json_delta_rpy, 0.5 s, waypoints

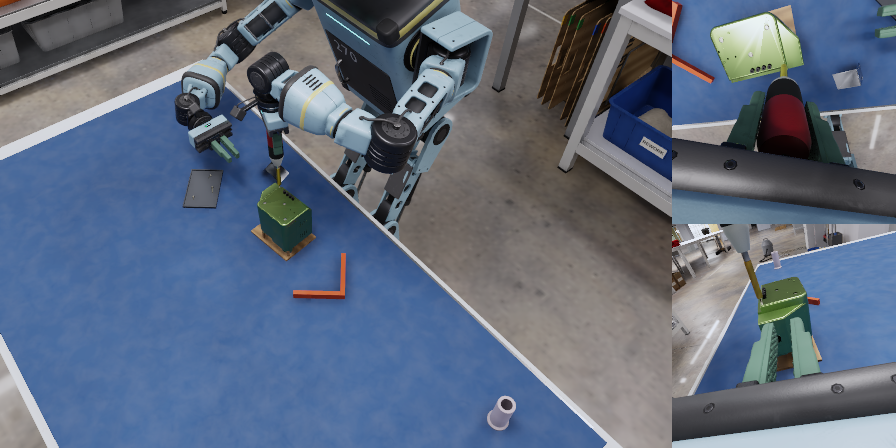R 502 -48 178, -4 99 -12, 100 4 0, 15. L 452 98 302, 0 0 -100, -34 -94 0, 37. Base. Camera 1017 1021 1329, -40 -48 -78, -78 63 1

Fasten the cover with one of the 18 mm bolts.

{"right": {"position": {"x": -0.2, "y": -0.1, "z": 0.1}}, "left": {"position": {"x": 0.3, "y": 0.1, "z": -7.5}, "grip": 0.25}}
